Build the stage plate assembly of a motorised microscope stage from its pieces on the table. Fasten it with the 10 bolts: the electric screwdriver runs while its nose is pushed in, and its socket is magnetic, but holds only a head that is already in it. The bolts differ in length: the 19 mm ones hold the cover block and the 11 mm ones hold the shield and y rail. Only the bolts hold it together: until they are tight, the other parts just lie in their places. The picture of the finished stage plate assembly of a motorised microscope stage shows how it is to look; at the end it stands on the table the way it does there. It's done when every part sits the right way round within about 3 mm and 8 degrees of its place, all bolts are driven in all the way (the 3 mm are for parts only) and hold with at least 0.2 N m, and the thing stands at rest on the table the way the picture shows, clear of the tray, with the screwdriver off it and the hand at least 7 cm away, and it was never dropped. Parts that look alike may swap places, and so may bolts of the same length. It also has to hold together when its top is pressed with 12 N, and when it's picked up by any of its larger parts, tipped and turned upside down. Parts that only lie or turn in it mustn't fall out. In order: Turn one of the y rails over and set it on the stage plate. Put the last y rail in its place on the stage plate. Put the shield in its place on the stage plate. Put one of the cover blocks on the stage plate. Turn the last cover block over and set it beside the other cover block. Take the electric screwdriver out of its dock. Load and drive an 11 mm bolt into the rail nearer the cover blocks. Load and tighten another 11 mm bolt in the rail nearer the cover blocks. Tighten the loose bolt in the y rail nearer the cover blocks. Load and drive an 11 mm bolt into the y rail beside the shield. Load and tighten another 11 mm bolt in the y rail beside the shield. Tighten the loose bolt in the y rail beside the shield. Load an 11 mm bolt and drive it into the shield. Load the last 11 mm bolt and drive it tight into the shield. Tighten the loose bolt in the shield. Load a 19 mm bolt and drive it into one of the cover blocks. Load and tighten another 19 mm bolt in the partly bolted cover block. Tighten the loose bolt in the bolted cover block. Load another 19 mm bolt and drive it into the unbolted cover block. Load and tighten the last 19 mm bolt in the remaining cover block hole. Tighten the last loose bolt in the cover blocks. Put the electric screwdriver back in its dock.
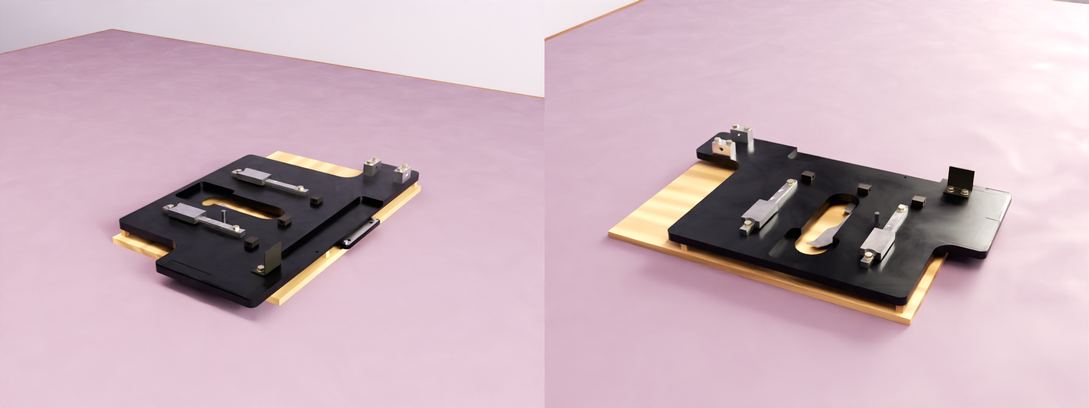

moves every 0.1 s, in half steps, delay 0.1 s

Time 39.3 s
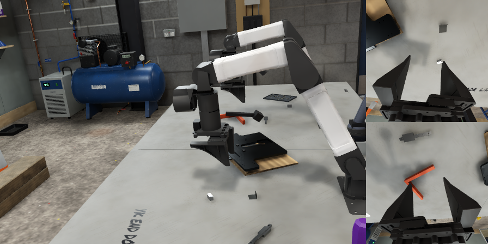C519 R555610625501600498477498403075 L523612482501600501479502402075

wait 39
L497500489499494502500
L493502471497484505500
L491506442495468506500
L490512411495452506500
L491512381495436506500
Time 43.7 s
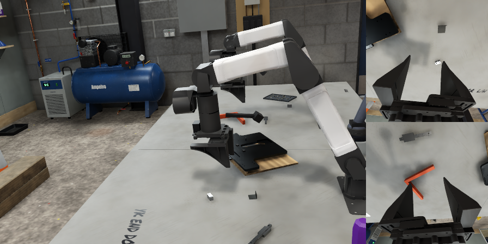C519 R555610625501600498477498403075 L523613479502600501484501401075

L491510365494426508500
L493510358493420511500
L498512356491418511500
L508516360490416509500
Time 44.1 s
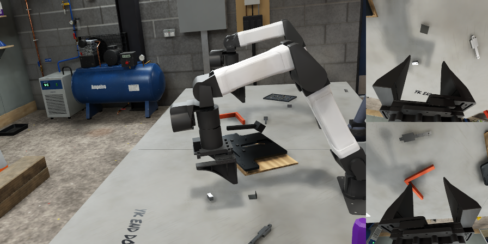C519 R555610625501600498477498403075 L522616460502600500517500401075

L517518361492418509500
L523518368492420509500
L526516377492426509500
L526514392490434507500
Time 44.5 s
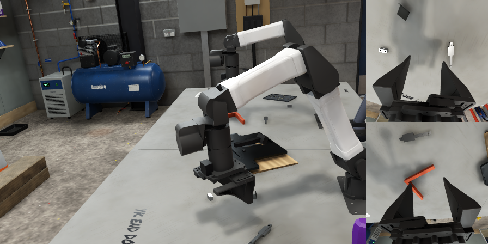C519 R555610625501600498477498403075 L525620440502600499552498415075

L526512406490442507500
L523510424490452507500
L520506442492460507500
L514500456492468507500
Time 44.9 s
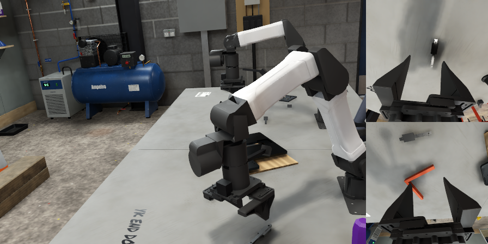C519 R555610625501600498477498403075 L530623427503600497573496431075

L509496466493476506500
L505492475
hold
hold
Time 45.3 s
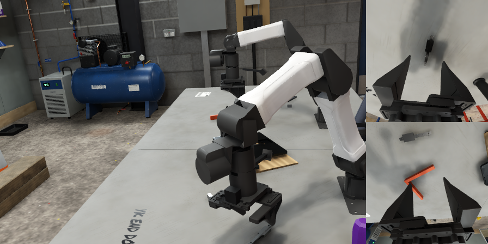C519 R555610625501600498477498403075 L531624423502600497579496439075

hold
hold
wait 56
L501494498495496506460
L503506511498498507460
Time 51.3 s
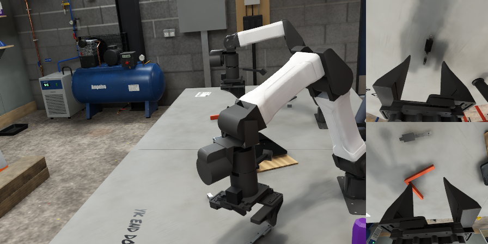C519 R555610625501600498477498403075 L531624422502600497580496440075

L509520529500500506461
L515530535500500508500
L514532533
L506526525499500511500
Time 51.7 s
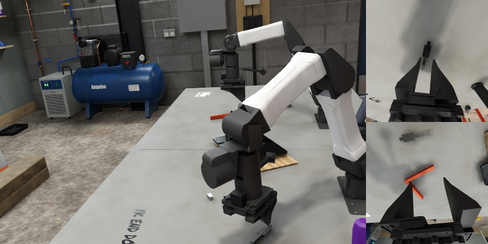C519 R555610625501600498477498403075 L534628425504600498579496439027

L496516516497500511500
L488506508
hold
hold
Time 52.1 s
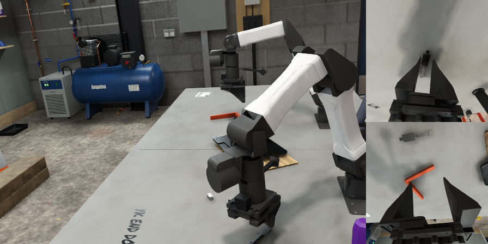C519 R555610625501600498477498403075 L536632428503600498579496439027

hold
hold
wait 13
L500508506501500502500
L507528502499502496500
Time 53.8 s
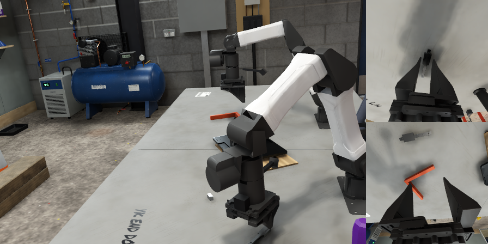C519 R555610625501600498477498403075 L535632427502600497579497439027

L509536502498504494500
L509536503
L507532502
L507528502
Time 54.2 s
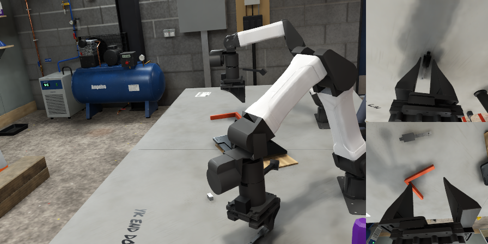C519 R555610625501600498477498403075 L536634427502600497579496438027

L506526500
L506526500
hold
hold
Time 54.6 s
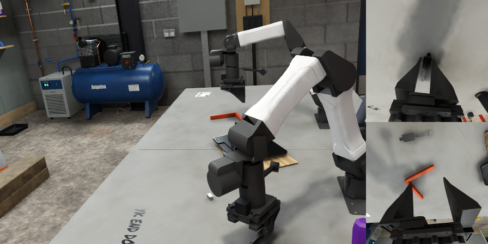C519 R555610625501600498477498403075 L536635427502600496579496438027

hold
hold
hold
L509518502
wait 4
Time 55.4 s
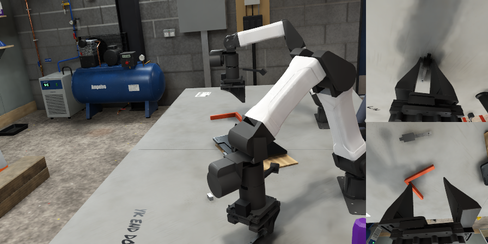C519 R555610625501600498477498403075 L536636427502600496579496438027

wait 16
L506512500499504496500
L500494500498506501500
L495478497497506505500
L493474498496506507500
hold
L493476496496506507500
hold
hold
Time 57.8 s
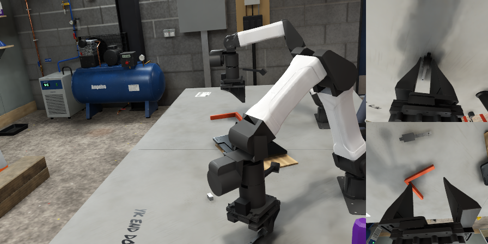C519 R555610625501600498477498403075 L536635427501600496578497437027

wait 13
L498488499499504502500
L503506503502504499500
L506520507503504495500
L509524508
L509524508
hold
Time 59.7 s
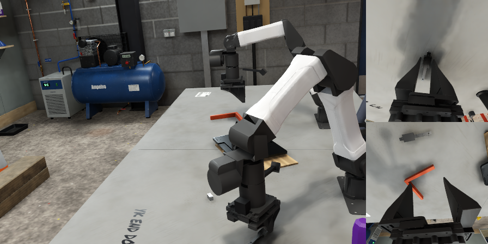C519 R555610625501600498477498403075 L536635427501600496578497437027

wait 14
L506518505
hold
hold
L506518505503504495486
hold
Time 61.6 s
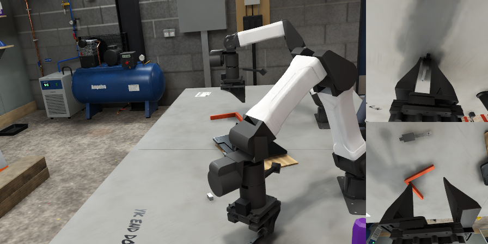C519 R555610625501600498477498403075 L536636427501600496578497437027

hold
hold
hold
L506518505503504495495
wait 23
R498502499501500502460 L504510505503504497500
R484510488504502505460 L499480504501502502500
